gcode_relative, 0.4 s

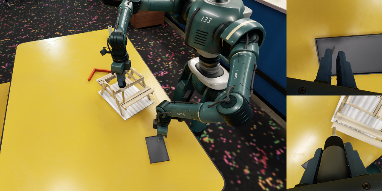R 504 22 293, 0 0 -100, -58 -81 0, 36. L 380 236 53, 0 0 -100, 49 87 0, 9. Base. Camera 667 712 885, -26 -66 -70, -93 37 0

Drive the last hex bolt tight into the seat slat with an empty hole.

T1 G91 G1 X-4.2 Y2.1 Z-20.4 A0.0 B0.0 C0.0 S0.0
T2 G91 G1 X0.3 Y-0.4 Z-28.8 A0.0 B0.0 C0.0 S9.7
